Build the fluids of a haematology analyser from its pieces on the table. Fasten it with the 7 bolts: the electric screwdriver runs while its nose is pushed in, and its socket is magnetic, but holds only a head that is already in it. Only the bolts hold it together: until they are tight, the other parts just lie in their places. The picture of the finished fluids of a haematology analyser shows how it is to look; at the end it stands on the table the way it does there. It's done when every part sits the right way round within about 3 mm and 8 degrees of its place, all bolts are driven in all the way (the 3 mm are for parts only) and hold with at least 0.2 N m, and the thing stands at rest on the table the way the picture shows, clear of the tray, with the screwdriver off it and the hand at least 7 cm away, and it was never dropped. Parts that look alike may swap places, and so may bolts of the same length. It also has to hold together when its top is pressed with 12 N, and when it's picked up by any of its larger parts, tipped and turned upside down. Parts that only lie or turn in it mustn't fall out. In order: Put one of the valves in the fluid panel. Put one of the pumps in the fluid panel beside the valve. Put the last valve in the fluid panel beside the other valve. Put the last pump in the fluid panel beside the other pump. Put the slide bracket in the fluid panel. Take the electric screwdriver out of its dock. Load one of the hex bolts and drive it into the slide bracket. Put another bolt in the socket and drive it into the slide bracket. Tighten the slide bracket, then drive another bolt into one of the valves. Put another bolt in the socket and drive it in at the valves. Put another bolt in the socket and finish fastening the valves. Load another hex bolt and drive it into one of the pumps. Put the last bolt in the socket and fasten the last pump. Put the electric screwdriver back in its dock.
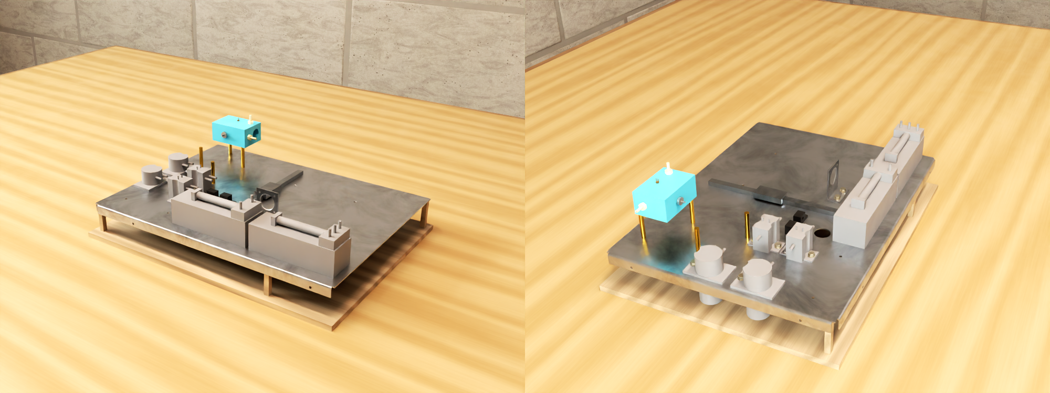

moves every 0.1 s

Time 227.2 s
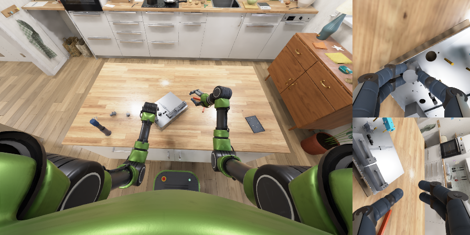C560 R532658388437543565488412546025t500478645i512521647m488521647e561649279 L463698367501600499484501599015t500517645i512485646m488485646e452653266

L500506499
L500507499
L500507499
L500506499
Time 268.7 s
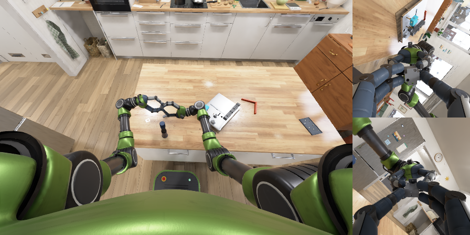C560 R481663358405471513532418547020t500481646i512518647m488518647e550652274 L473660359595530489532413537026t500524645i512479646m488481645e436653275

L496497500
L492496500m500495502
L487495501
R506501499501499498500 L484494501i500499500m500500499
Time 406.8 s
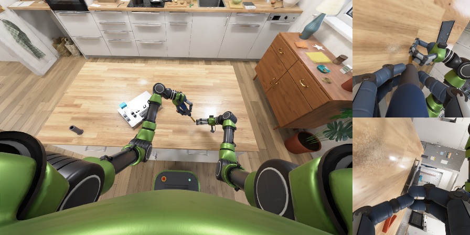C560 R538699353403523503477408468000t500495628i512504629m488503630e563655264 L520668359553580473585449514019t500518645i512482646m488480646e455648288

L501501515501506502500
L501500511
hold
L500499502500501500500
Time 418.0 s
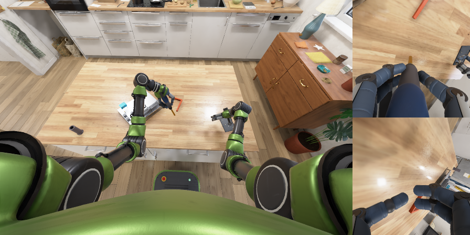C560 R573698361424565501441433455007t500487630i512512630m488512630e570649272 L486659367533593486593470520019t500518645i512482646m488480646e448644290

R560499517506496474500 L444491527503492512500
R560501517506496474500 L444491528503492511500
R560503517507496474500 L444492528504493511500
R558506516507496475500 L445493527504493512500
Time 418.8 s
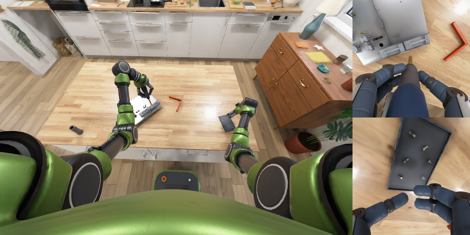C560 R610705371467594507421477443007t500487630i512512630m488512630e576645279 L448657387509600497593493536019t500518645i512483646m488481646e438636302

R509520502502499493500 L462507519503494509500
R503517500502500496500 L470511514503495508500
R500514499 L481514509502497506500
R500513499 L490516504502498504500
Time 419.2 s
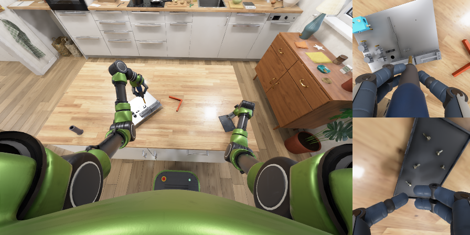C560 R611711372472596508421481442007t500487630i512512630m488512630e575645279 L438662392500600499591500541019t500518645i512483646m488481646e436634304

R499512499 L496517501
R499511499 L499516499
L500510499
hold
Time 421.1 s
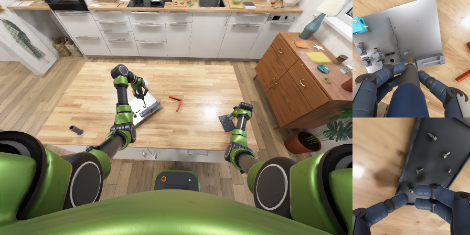C560 R611715372472596508421482442007t500487630i512512630m488512630e575645280 L438667393499600500591501541019t500518645i512483646m488481646e436635303

hold
hold
hold
hold
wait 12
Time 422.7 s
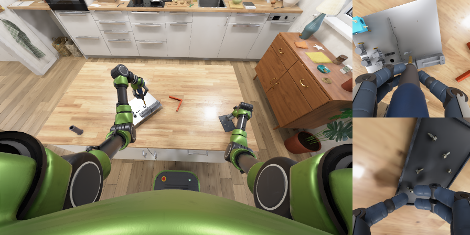C560 R611715372472596508421482442007t500487630i512512630m488512630e575645280 L438667393499600500591501541019t500518645i512483646m488481646e436635303

hold
hold
hold
hold
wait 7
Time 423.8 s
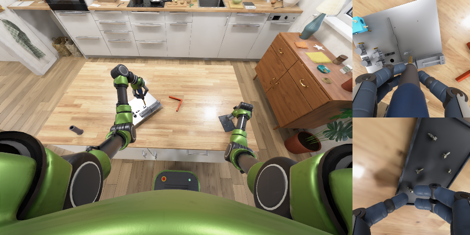C560 R611715372472596508421482442007t500487630i512512630m488512630e575645280 L438667393499600500591501541019t500518645i512483646m488481646e436635303

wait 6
Lt500473487
hold
hold
Lm500526488
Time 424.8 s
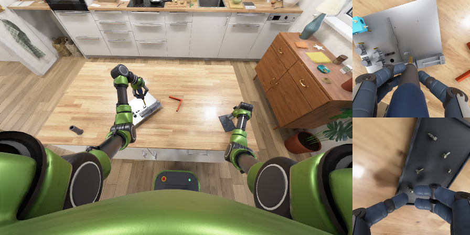C560 R611715372472596508421482442007t500487630i512512630m488512630e575645280 L438667393499600500591501541019t500518645i512483646m488481646e436635303

hold
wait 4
R500499499500499500500
R499501499500492500500 L500500499
R499503500500484500500 L501502499
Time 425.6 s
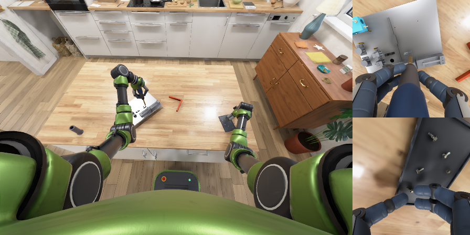C560 R611715372472596507422482440007t500487630i512512630m488512630e576645280 L438667393499600500591501541019t500518645i512483646m488481646e436635303

R499504500500484500500 L501504499
R499503500500490500500 L501505499
R499503499 L500507499
R499503499 L500508499
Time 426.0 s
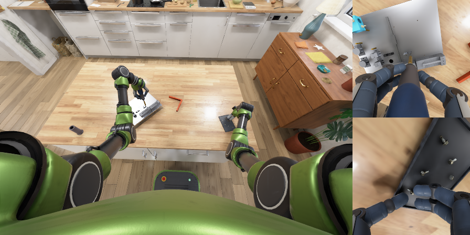C560 R611717372471596503431481430007t500487629i512512630m488512630e577644281 L438670393499600500591501541019t500518645i512483646m488481646e436636302

L500509499
Rt500502500i500498500m500498500 L500509499
R499502498t500504501i500495500m500495500 L500510499
L499509500
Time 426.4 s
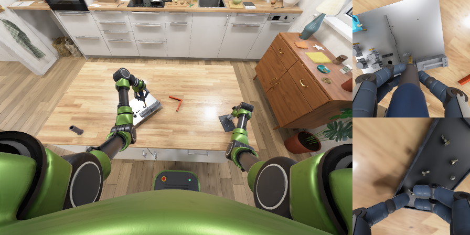C560 R611717372471596503431482430003t500490628i512511630m488510630e577643282 L438673393499600500591501541019t500518645i512483646m488481646e437636302

Rt500503501i500495500m500495500 L499507499
Ri500498500m500498500 L499504499
Rt500501499m500499499
Rt500503498i500497499m500497498
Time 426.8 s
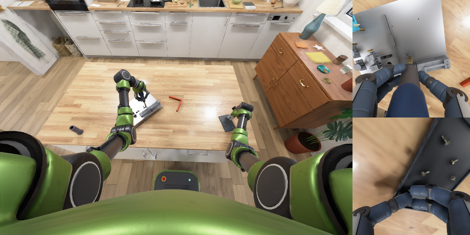C560 R611717372471596503431482430000t500493629i512506630m488506630e577644282 L438676393499600500591501541019t500518645i512483646m488481646e437636301

Rt500504497i500496498m500496498
Rt500504498
hold
R500500499
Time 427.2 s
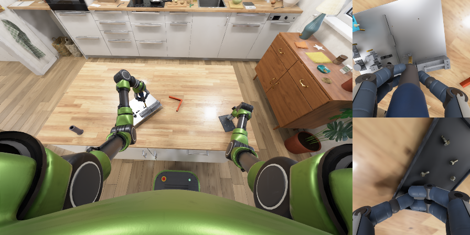C560 R611717372471596503431481430000t500495627i512505629m488504629e577644282 L438676393499600500591501541019t500518645i512483646m488481646e437636301

hold
hold
hold
hold
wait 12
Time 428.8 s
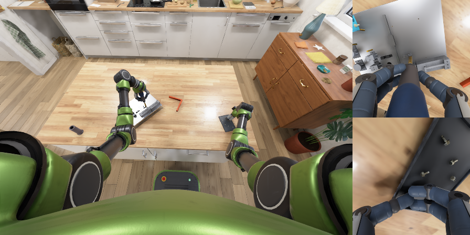C560 R611717372471596503431481430000t500495627i512505629m488504629e577643282 L438676393499600500591501541019t500518645i512483646m488481646e437636301

hold
hold
hold
hold
hold
hold
Li500521491
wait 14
L500498500
L500499500
hold
L500500499
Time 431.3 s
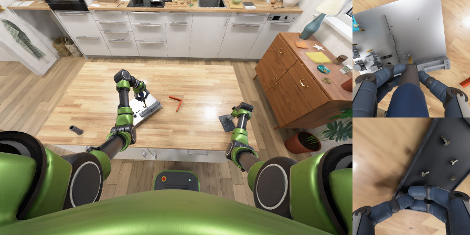C560 R611717372471596503431481430000t500495627i512505629m488504629e577643282 L438676393499600500591501541019t500518645i512483646m488481646e437636301

L500500499
L500501499
L500502499
hold
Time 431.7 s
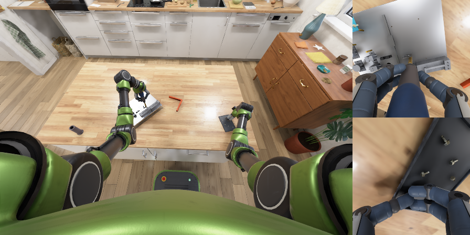C560 R611717372471596503431481430000t500495627i512505629m488504629e577643282 L438677393499600500591501541019t500518645i512483646m488481646e437636301

hold
hold
hold
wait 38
L501498498
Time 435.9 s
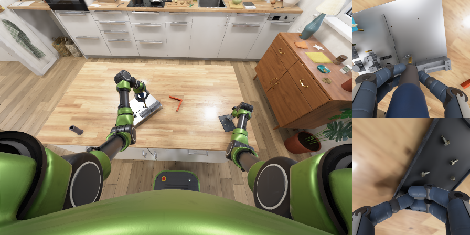C560 R611717372471596503431481430000t500495627i512505629m488504629e577643282 L438677393499600500591501541019t500518645i512483646m488481646e437636301

L501499498
hold
hold
L500500499
hold
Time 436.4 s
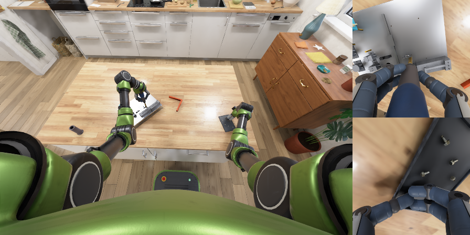C560 R611717372471596503431481430000t500495627i512505629m488504629e577643282 L438678393499600500591501541019t500518645i512483646m488481646e437637301

hold
L500499499
hold
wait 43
R500499499 L500500499
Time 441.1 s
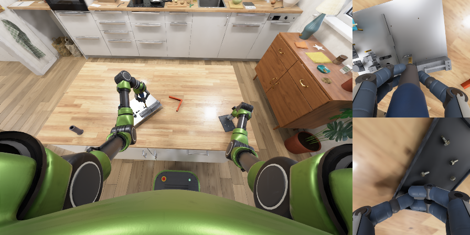C560 R611717372471596503431481430000t500495627i512505629m488504629e577643282 L438678393499600500591501541019t500518645i512483646m488481646e437637301

R500497499 L500501499
R500494499 L500503499
R500491499 L500504499
R499488499 L500505499
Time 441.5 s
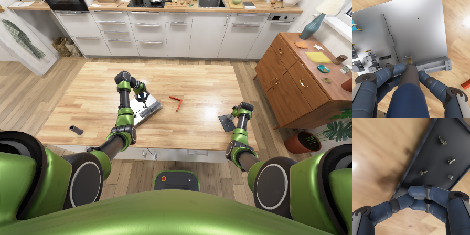C560 R611718374471596503431481430000t500495627i512505629m488504629e576646284 L438681396499600500591501541019t500517645i512483646m488481646e436639304

R499484501
R498480502
R497477503
R496475503
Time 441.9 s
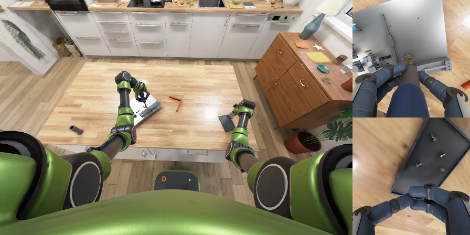C560 R610713375471596503431482430000t500495627i512505629m488504629e576647284 L438681396499600500591501541019t500517645i512483646m488481646e436639304

R496475503 L500504498
R496476503
R497480502
R498485502
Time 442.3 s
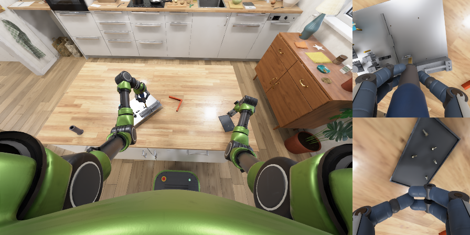C560 R609701374471596503431482430000t500495627i512505629m488504629e576644282 L438679393499600500591501541019t500517645i512483646m488481646e437637301

L500500499
R499496500 L500497499
hold
hold
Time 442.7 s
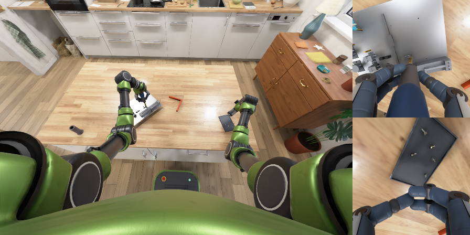C560 R609700374471596503431481430000t500495627i512505629m488504629e576644282 L438678393499600500591501541019t500517645i512483646m488481646e437636301

hold
hold
hold
hold
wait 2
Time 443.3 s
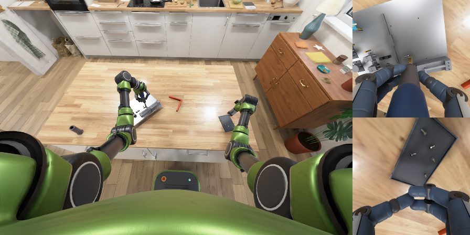C560 R609700374471596503431481430000t500495627i512505629m488504629e576644281 L438678393499600500591501541019t500517645i512483646m488481646e437637301

hold
hold
hold
hold
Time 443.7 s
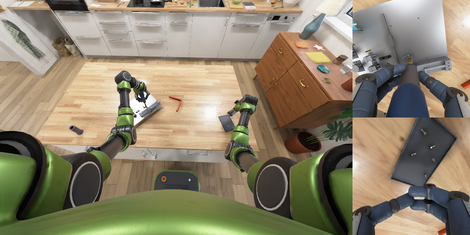C560 R609700374471596503431481430000t500495627i512505629m488504629e576644281 L438678393499600500591501541019t500517645i512483646m488481646e437637301

hold
hold
hold
hold
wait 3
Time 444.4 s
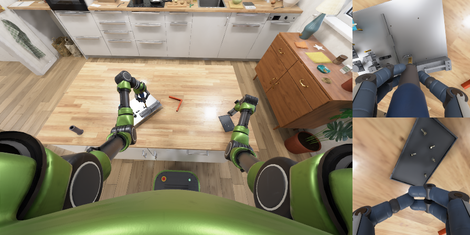C560 R609700374471596503431481430000t500495627i512505629m488504629e576644281 L438678393499600500591501541019t500517645i512483646m488481646e437637301

hold
hold
hold
hold
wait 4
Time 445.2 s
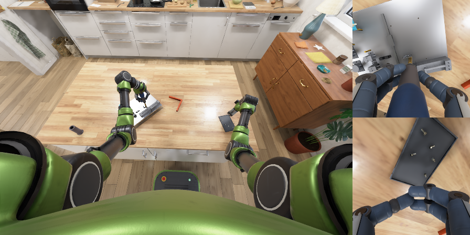C560 R609700374471596503431481430000t500495627i512505629m488504629e576644281 L438678393499600500591501541019t500517645i512483646m488481646e437637301

hold
hold
Lt500473486
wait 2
Lt500472486m500527488
hold
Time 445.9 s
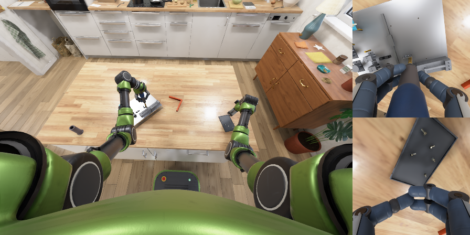C560 R609700374471596503431481430000t500495627i512505629m488504629e576644281 L438678393499600500591501541019t500517645i512483646m488481646e437637301

hold
hold
hold
hold
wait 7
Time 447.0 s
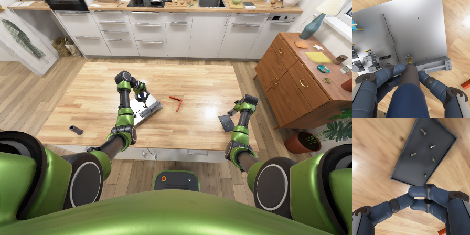C560 R609700374471596503431481430000t500495627i512505629m488504629e576644281 L438678393499600500591501541019t500517645i512483646m488481646e437637301

hold
hold
hold
hold
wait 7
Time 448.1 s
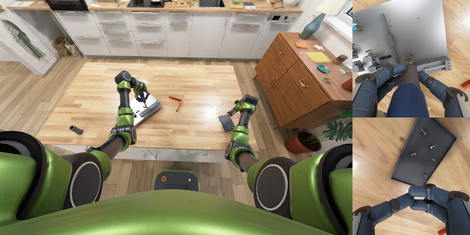C560 R609700374471596503431481430000t500495627i512505629m488504629e576644281 L438678393499600500591501541019t500517645i512483646m488481646e437637301

hold
hold
hold
hold
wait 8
